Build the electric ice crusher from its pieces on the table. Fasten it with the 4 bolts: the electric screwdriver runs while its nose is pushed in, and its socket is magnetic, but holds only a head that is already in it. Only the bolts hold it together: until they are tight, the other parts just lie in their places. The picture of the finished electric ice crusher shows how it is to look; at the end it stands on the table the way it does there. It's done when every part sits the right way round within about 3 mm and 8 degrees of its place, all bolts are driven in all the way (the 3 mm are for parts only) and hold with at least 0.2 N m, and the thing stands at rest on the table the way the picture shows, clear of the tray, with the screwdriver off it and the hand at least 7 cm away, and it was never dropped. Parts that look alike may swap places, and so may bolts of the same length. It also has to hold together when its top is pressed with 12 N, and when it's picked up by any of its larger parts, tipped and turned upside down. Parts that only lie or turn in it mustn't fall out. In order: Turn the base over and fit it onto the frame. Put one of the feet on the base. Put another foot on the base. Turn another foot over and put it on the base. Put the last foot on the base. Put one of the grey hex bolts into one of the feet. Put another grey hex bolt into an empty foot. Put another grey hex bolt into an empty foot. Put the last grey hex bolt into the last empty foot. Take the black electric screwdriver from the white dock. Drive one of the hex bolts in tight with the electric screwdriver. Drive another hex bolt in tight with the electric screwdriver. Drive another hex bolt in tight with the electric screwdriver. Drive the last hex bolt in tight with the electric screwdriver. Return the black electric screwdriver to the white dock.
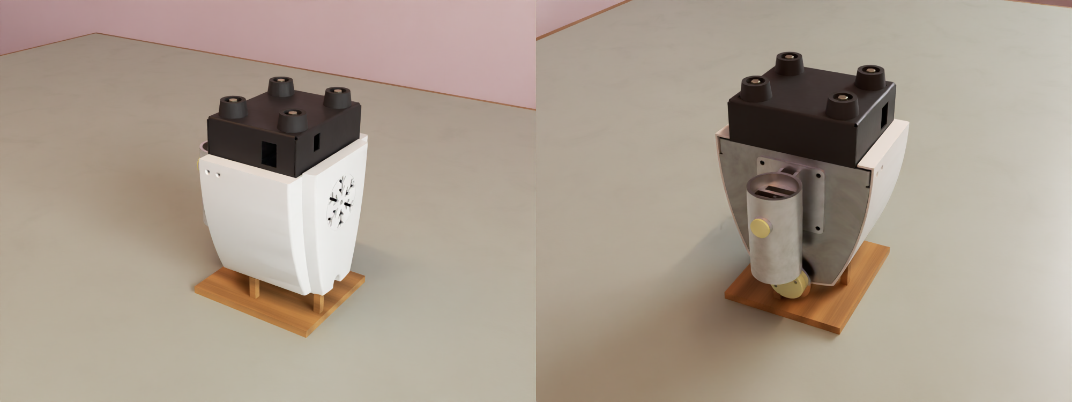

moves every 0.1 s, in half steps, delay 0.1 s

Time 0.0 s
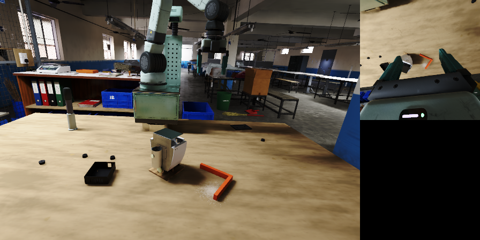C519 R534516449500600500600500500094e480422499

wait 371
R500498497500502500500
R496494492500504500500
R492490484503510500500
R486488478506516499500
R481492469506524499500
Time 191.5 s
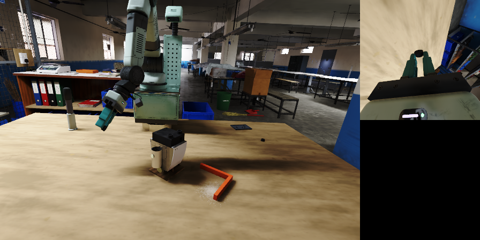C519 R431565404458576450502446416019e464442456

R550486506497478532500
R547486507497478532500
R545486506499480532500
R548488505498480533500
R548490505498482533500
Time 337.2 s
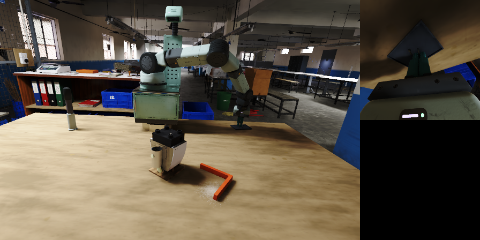C519 R603603532510596526406500535006e545495482

hold
hold
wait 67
R498498499
R500492497
R500478493498500499500
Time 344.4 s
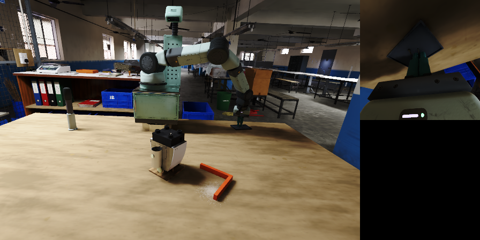C519 R603603532510596526406500535006e546491485

R497462488498500496500
R492446474497502493500
R487434456497502490500
R481430437497506488500
R472434423498508486500
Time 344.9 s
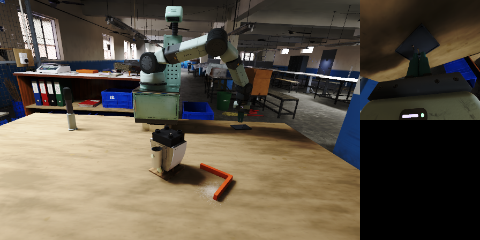C519 R601590525516596524407506536006e539476480

R467442412500512483500
R465452405501516481500
R465462408501518481500
R462466406504520481500
R458468411504520481500
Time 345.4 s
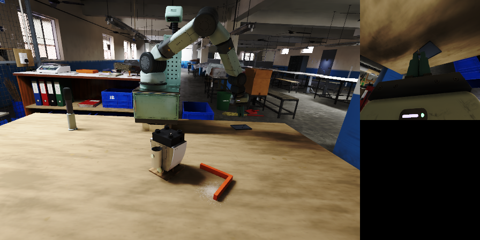C519 R592577502534592521415521549006e522459471

R455466408505522479500
R450464412508524479500
R445464409510526480500
R441466408511528478500
R442470416512526477500
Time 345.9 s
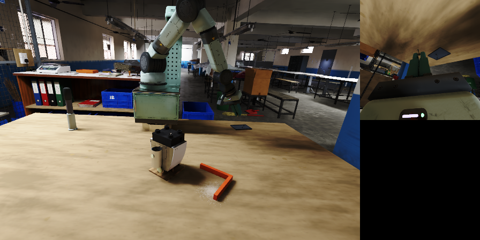C519 R579568478555582517433531567006e503450461

R441472415514528478500e414496455
R443474419514528478500
R443476422515528476500
R442478423516526475500
R440482429518526476500
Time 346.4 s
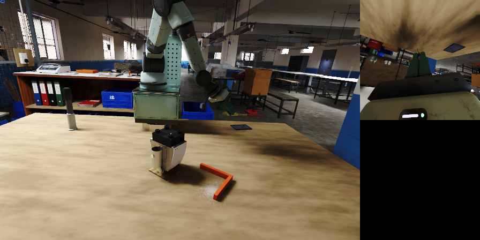C519 R565561459572568510457533584006e484450452

R441484435515526476500
R439484438515526476500
R434484438516524475500
R430484437516524472500
R430484437516524472500
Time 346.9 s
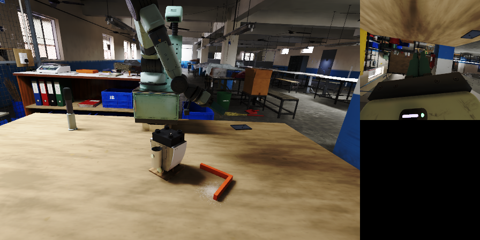C519 R547556440588547499487526596006e454458442

R429486441516522472500
R427490444514522471500
R422490444512522469500
R419486441511520468500
R417484440509518470500
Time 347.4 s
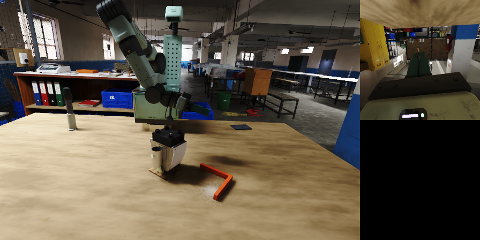C519 R528553424596523485513513598006e431469442

R413488442508518469500
R408492446505516469500
R401496446503514468500
R400500450501510471500
R402504458498508476500
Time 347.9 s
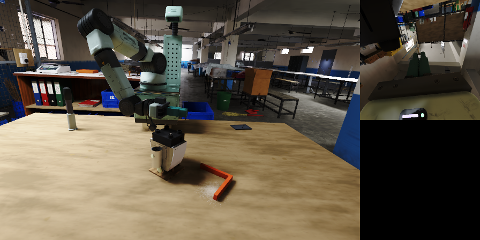C519 R506550411596500473527502596006e416478445

R409510466497508483500
R422516471498506489500
R446516479499504494500
R466514485
R483510493
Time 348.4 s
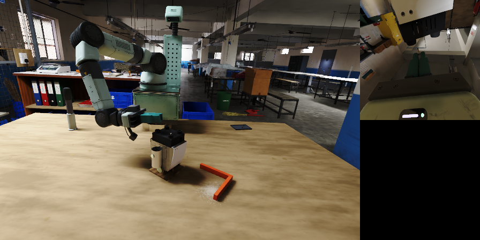C519 R484553402593486467533500594006e406489448

R494506498500502500500
hold
hold
R500500500
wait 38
R500504500
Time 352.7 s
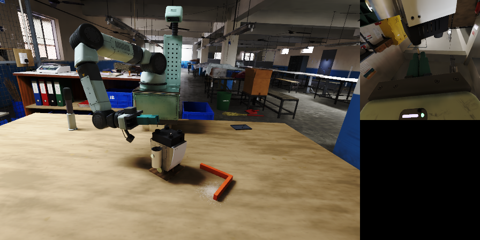C519 R483554401593486466534500594006e405489448

R500508500
R500514500
R502514501
R502512501
R500508500
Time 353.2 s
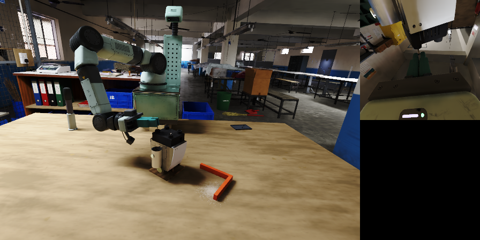C519 R483557401593486466534500594006e405492448

R500504500
hold
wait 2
Re510494493
hold
hold
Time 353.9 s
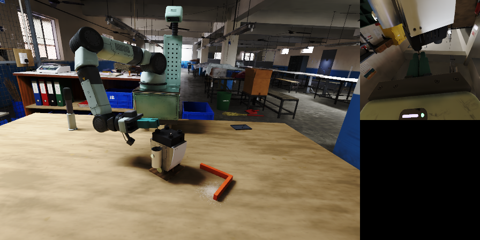C519 R483558401593486466534500594006e407492447

hold
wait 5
R500502500
hold
R500504500
hold
